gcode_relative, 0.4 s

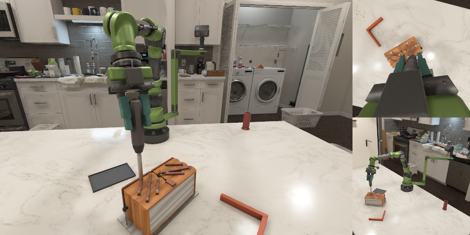R 339 -370 277, 31 -12 -94, -36 -93 0, 33. Camera 634 -599 417, -59 74 -33, 78 62 0

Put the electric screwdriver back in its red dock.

G91 G1 X-0.7 Y0.6 Z6.5 A0.0 B-0.5 C2.1 S23.0
